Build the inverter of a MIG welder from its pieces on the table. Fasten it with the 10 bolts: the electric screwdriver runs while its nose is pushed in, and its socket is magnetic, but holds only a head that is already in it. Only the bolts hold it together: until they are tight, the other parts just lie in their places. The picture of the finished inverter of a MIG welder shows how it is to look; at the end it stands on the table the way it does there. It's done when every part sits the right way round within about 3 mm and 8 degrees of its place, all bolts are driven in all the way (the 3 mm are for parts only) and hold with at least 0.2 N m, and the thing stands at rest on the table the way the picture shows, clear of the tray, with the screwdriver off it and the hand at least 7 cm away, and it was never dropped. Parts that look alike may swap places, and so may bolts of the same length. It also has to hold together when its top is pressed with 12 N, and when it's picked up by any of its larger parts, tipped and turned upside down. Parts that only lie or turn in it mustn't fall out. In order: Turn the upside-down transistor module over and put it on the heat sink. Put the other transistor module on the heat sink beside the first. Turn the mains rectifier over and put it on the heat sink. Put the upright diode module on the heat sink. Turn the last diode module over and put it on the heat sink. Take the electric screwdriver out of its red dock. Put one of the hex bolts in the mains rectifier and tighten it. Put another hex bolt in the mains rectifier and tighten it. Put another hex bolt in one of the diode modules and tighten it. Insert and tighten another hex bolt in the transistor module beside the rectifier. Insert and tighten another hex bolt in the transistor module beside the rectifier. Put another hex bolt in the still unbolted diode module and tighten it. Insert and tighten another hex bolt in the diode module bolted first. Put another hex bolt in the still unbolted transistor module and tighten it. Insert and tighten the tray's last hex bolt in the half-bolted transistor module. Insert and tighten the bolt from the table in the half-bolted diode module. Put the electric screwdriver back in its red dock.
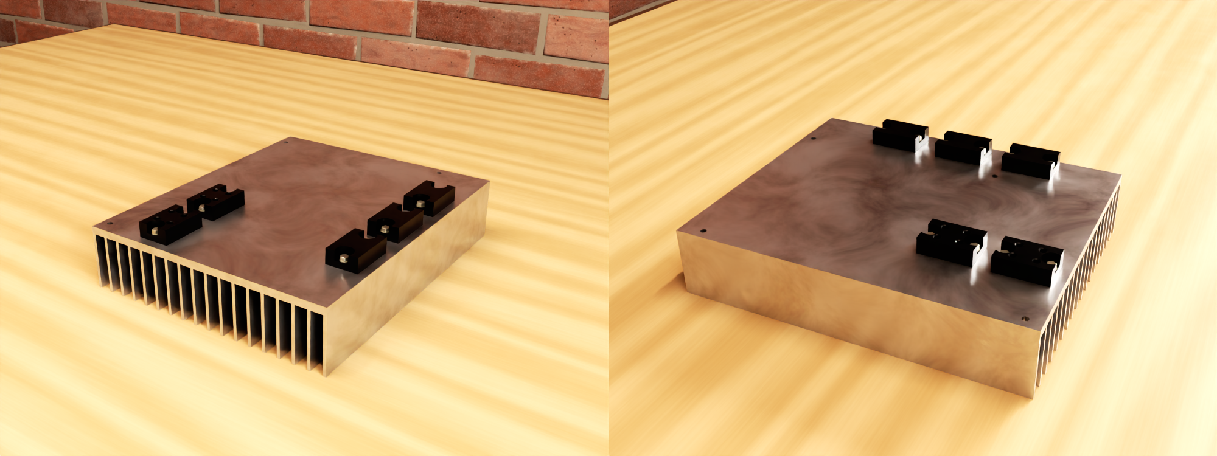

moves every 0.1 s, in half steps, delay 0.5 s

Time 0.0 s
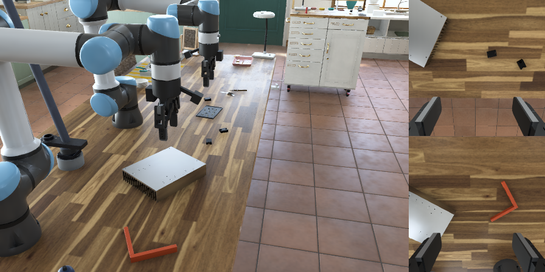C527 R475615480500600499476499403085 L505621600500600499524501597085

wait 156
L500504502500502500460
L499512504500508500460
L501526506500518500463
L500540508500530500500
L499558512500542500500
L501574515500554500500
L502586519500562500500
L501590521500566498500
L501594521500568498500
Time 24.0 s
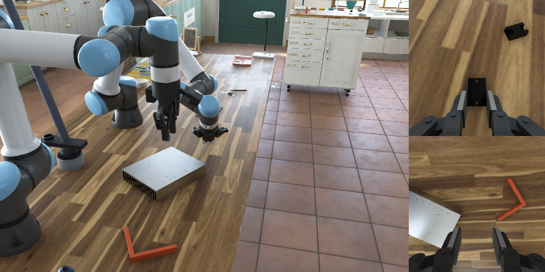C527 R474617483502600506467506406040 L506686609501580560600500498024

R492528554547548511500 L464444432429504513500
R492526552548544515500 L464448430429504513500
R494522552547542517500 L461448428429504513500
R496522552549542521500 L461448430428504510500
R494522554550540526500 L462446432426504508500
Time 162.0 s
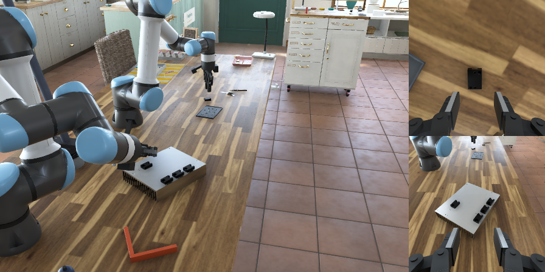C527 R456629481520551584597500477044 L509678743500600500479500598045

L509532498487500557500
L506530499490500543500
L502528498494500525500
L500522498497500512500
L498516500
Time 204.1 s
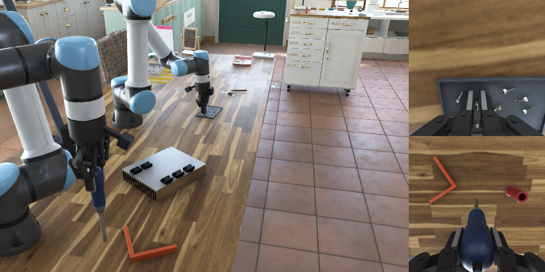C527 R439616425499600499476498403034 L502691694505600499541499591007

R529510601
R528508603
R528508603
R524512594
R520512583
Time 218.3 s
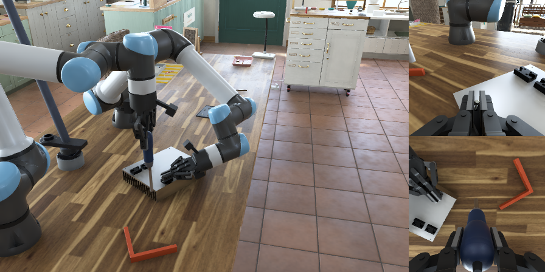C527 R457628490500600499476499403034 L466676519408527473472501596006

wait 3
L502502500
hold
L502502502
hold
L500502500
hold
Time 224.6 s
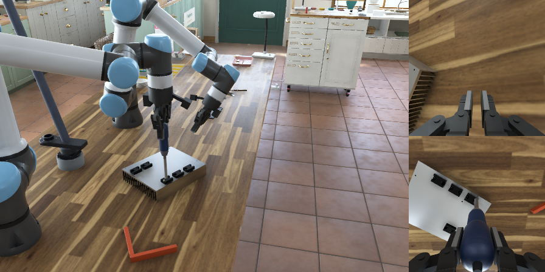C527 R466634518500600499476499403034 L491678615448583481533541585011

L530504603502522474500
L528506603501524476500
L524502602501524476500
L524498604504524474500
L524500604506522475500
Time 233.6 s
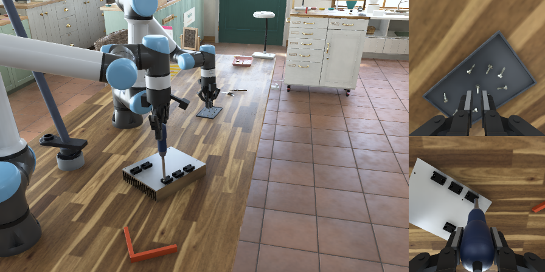C527 R465636519500600499476499403034 L509686698503600496589499545011

R500502502 L502506502
R498502502 L502504502
R498502500
R498504500
R500508500 L500502500500500500496
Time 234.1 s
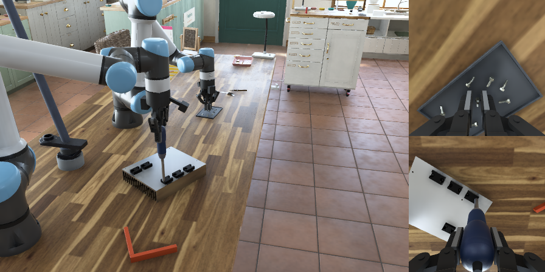C527 R464637519500600499476499403034 L508690700503600496589499545011

R502510500
R502510500
hold
hold
hold
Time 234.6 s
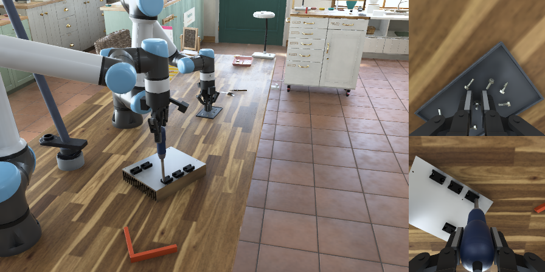C527 R464638519500600499476499403034 L508691701503600496589499545011

hold
hold
hold
hold
hold
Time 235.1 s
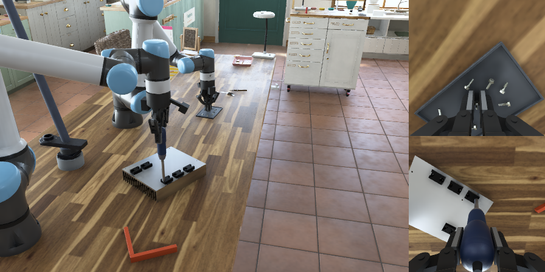C527 R464639519499600499476499403034 L508691701503600496589499545006

hold
hold
hold
R500506500
hold
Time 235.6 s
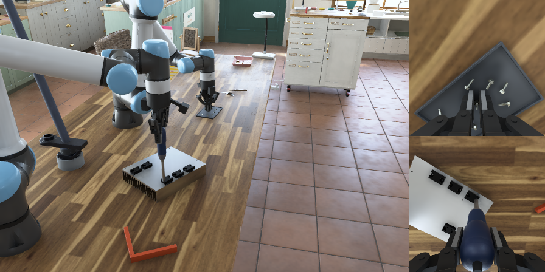C527 R464639519499600499476499403034 L508691701503600496589499545006

hold
hold
hold
hold
R500508500 L500496500
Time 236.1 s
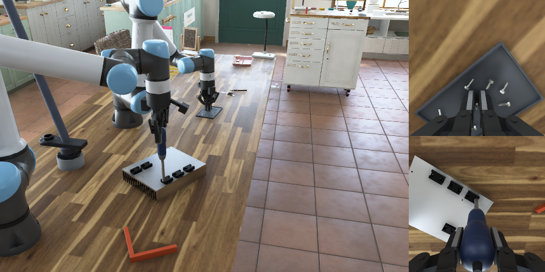C527 R464639519499600499476499403034 L508691701503600496589499545006

R500510500 L500488500
L498474491500498502500
R498508500 L497462479499496504500
L492464455498490510500
R498508498 L483474431496484516500
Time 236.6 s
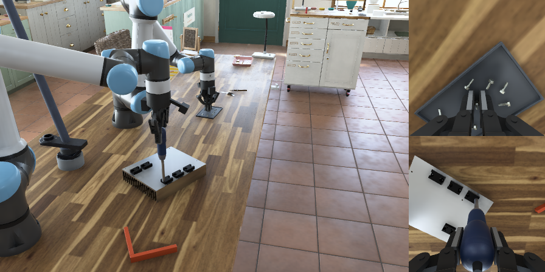C527 R464639519499600499476499403034 L508691701503600496589499545006

L479482411497480522500
R498508500 L479484395497478524500
L480488391497478524500
L481490395497478524500
L481490393498476526500
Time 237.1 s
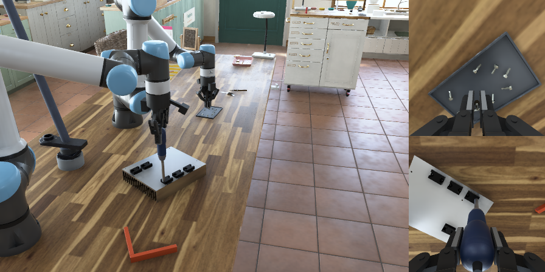C527 R464639519500600499476499403034 L507684695499600495587503549006

L483490394498476526500
L485490396498478526500
R500508500 L483488396498478526500
L483488396501478525500
L482490398503478525500
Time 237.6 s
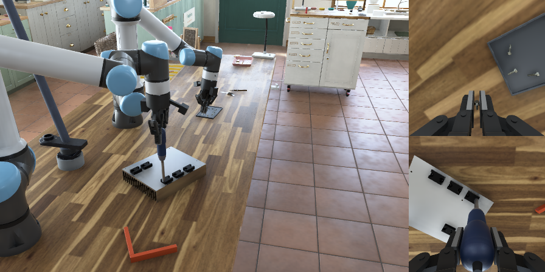C527 R464640519500600499476499403034 L501680668481598491573520565006

L482492399502480527500
R498508498 L481492395502480527500
L479494393504478528500
L477494392506480528500
L477494392506480528500
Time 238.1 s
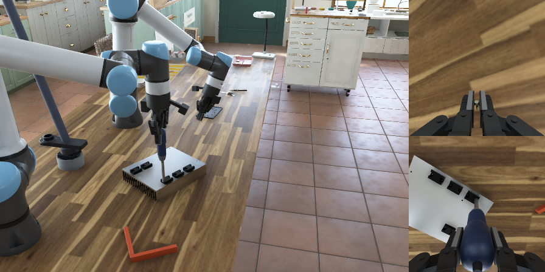C527 R464640519500600499476499403034 L496677640461591486552534579006

L480494391506480528500
L484492390506482528500
L486490390508482528500
L485490392510482529500
L483490394510484529500
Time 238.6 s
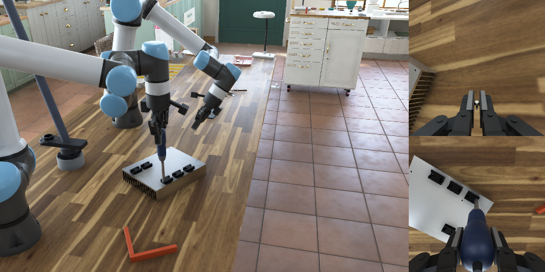C527 R464640519500600499476499403034 L491675611443580482527539588006

L481492393510484529500
L481494393510484529500
L481494395512486529500
L483494394512486529500
L483494394512488529500
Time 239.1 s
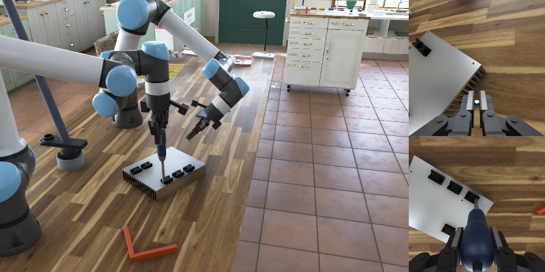C527 R464640519500600499476499403034 L485672582427565478503534594006

L483494394514488530500
L484498398514490528500
L482504408513492525500
L478512425510492521500
L477516446505494515500
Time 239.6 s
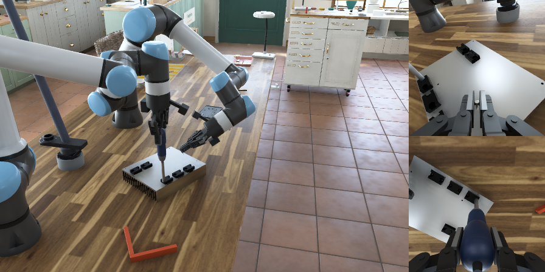C527 R464640519500600499476499403034 L480670553416548475483520596006

L479516467502496511500
L485516486
L493512496
L498506500
hold
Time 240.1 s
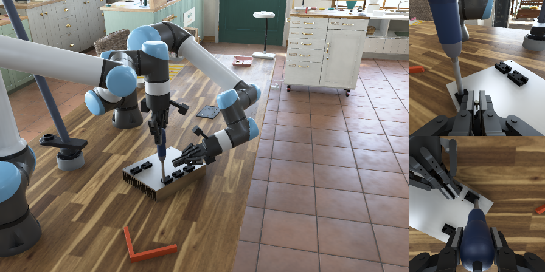C527 R464640519500600499476499403034 L475669528409531474474503596006

hold
hold
hold
hold
hold
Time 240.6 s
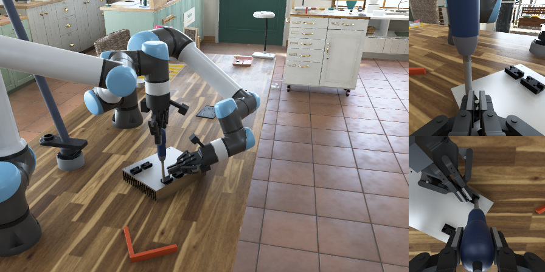C527 R464640519500600499476499403034 L471673523408527473472500596006

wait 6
R500506500
R500500500 L500508502
R500492500 L500516502
R498480498 L500516502
R498464498 L500510500
R498462500 L502506498
R500474500 L502506500
R500488500 L502504500
R500494500 L500504498
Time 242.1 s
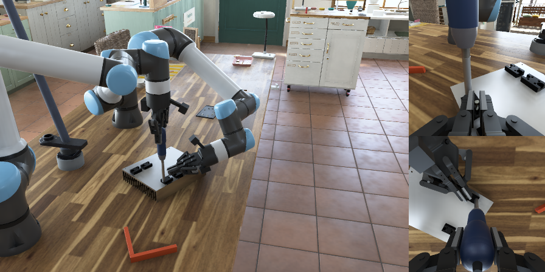C527 R464639519499600499476499403034 L471674524408527473472501596006

L498504498
L496500499
L496502501
L498502502
hold
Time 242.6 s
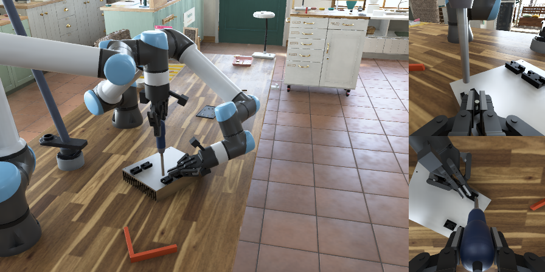C527 R464632519500600499476499403034 L471676524408527473472501596007

L500500502
hold
hold
hold
hold
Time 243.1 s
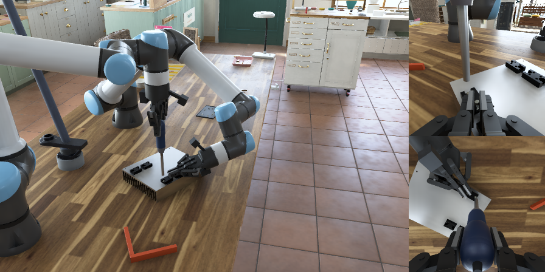C527 R464632519500600499476499403034 L471676524408527473472501596006

hold
hold
hold
hold
hold
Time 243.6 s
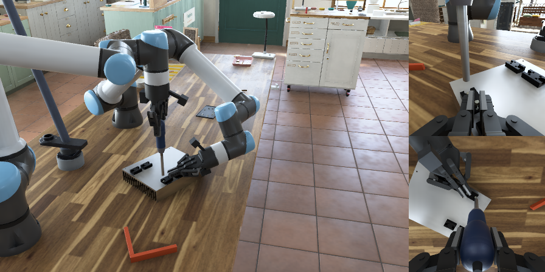C527 R464632519500600499476499403034 L471676524408527473472501596006

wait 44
L500500500500500500504
hold
hold
R502496500
R505492503
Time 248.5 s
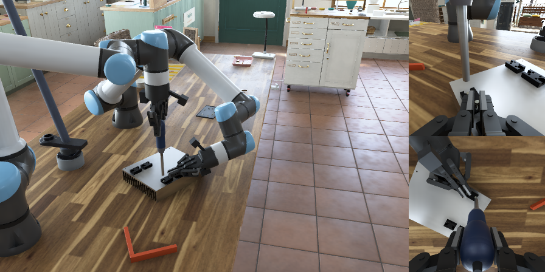C527 R464632519500600499476499403034 L471676524408527473472501596006

R516492510 L506498501
R527494516 L513492505
R530500521 L520488519497502497500
R526506520 L525484534494504492500
R518510512 L528486560489504485500
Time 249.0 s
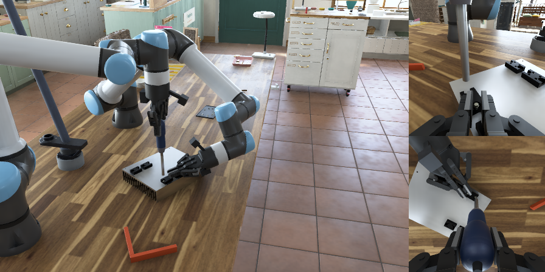C527 R464632519500600499476499403034 L471676524408527473472501596011

R507510504 L529492582484506478500
R502504498 L524498594481510473500
L520498601482512471500
L517502606482512471500
L517506608480514469500
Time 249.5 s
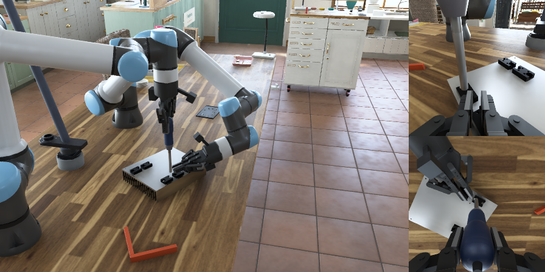C527 R471632523499600498476498403034 L476674530408530473474505596011

L517510608482516469500
L519514609482516469500
L519512607484518470500
L519506607484520470500
L519502607486520470500
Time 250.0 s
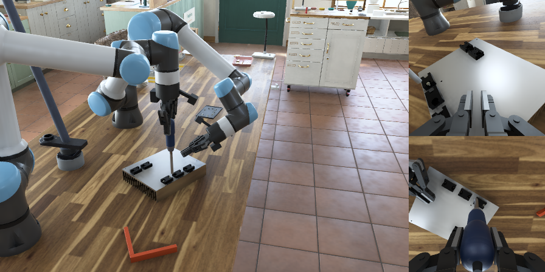C527 R471633523500600499476499403034 L482674557416547474486528595011

L517504606486520470500
L519506605486522470500
L523506606488524471500
L521502605490524471500
L519498605490524471500
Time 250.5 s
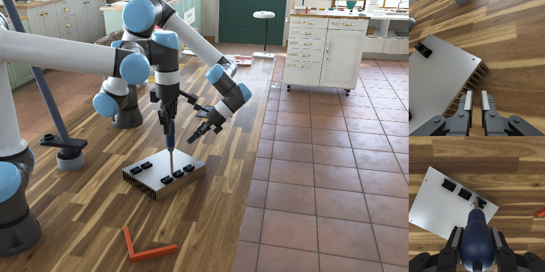C527 R471633523500600499476499403034 L487676586427564476510544589011

L520500601492524474500
L522504601492526474500
L522506603494526472500
L521504607494526472500
L519504607496528472500
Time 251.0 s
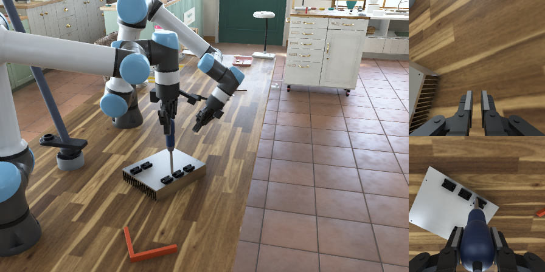C527 R471633523500600499476499403034 L493677615442579480540549578011

L517504606496528472500
L515502606497528475500
L517500608499528475500
L521500607500528473500
L521500607500528473500
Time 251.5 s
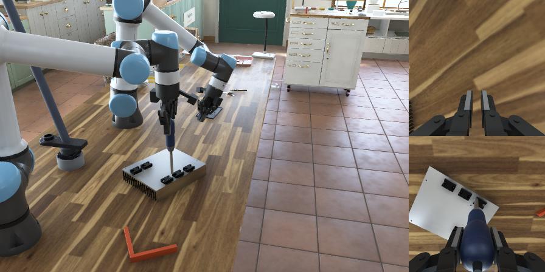C527 R471633523500600499476499403034 L499678644460590484567541561011

L521504605501530476500
L523508606503530476500
L522508595505528479500
L516506582505524479500
L513508569504520482500
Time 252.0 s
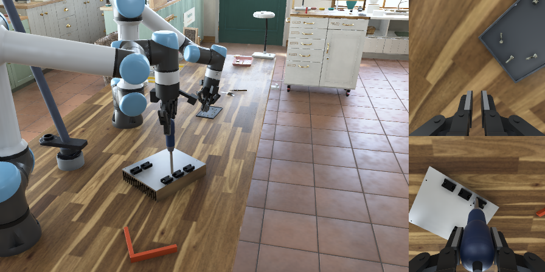C527 R471633523500600499476499403034 L504678673479597489589524540011

L510514554505514487500
L507518532504508493500
L503516513503504497500
L502510502
hold
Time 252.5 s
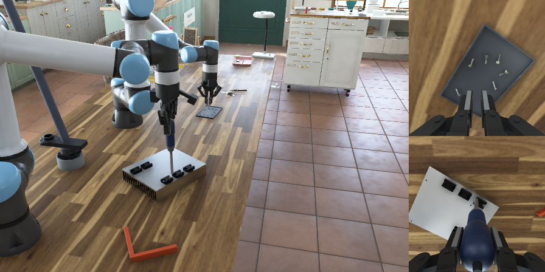C527 R471633523500600499476499403034 L509680699497600494599504516011

hold
L500500500
hold
hold
hold
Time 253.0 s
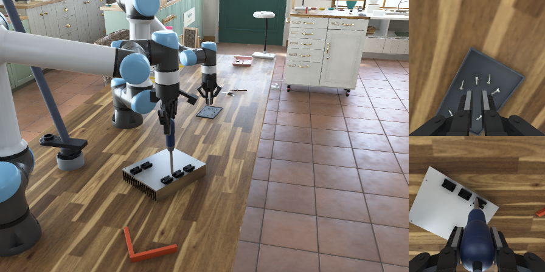C527 R471633523500600499476499403034 L510683704501600496599499511011

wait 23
R496502501 L499502504
R489506502 L497508512
R489510502 L496512518500502500500
R493510503 L498514518
R498508502 L498518518500502500500
R500506500 L499520514
R500506498 L500518508
R500504500 L501516504
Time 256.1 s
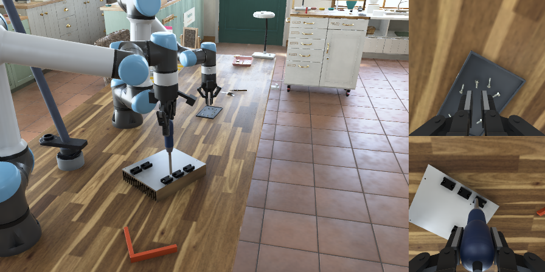C527 R470635523500600499476499403034 L510684706501600496599499511011

R498502500 L502512502
R498500502 L500508500
R500500502 L498504500
R499502504 L498504500
R500504502
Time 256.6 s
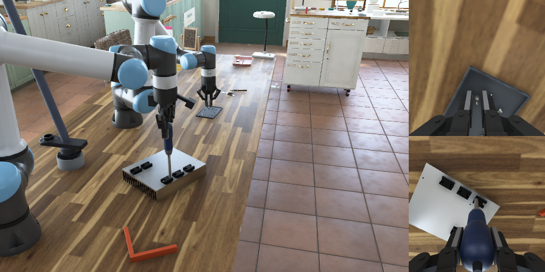C527 R469637523499600499476499403034 L509689710501600496600499509011

R500508500 L500502500
R500510500 L500502500500500500497
R500510500
R500510500
L500502500500500500497
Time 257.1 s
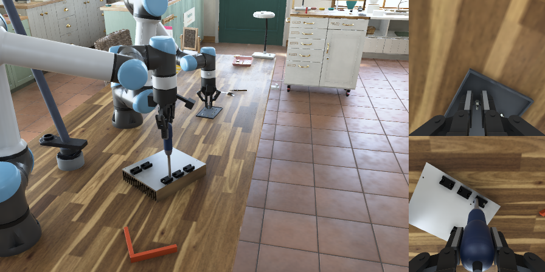C527 R469637524500600498476498403034 L509691710501600496600499509011

hold
R498508500
hold
hold
hold
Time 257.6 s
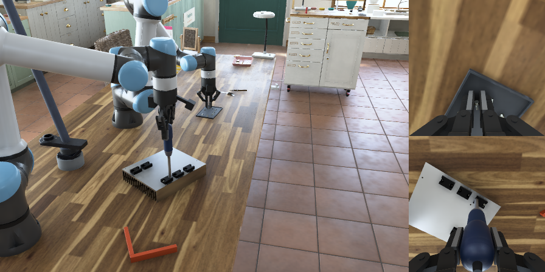C527 R469638524500600499476499403034 L509691710501600496600499509006

R498506500
hold
hold
hold
hold
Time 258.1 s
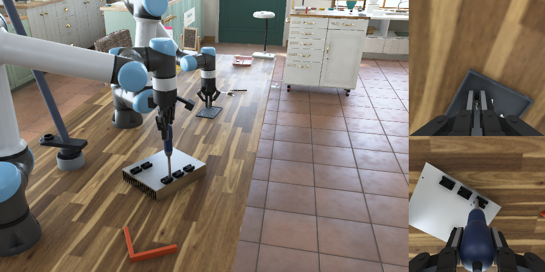C527 R469639524500600499476499403034 L509691710501600496600499509006

hold
hold
hold
hold
hold
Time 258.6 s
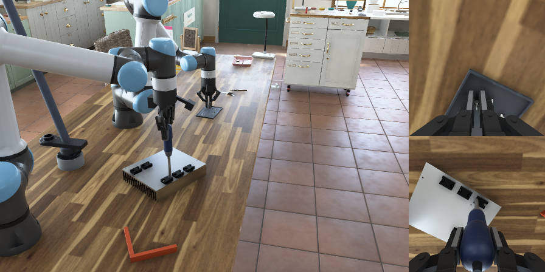C527 R469639524500600499476499403034 L509691710501600496600499509006

hold
L500496500
R500508500 L500488500
L497476495498498500500
R500508498 L492466482496492501500
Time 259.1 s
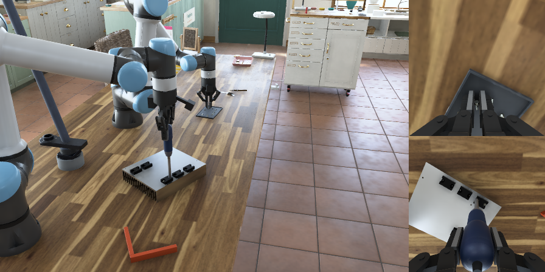C527 R469639524500600499476499403034 L509691710501600496600499509006

L486462462493482505500
L477466439490472508500
R500508500 L467474419487464511500
L458484406484460515500
L455488402482456516500
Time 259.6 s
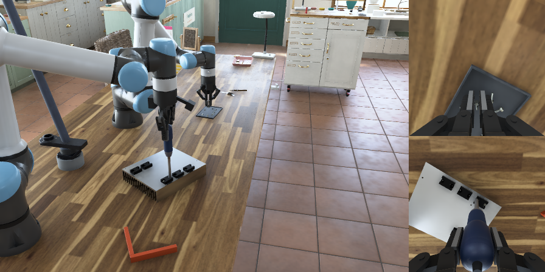C527 R469639524500600499476499403034 L509687709501600495599499511006

L453490397483456519500
L456490396483456519500
R500508500 L457488398485456521500
L461488401485458523500
L461490401485458523500
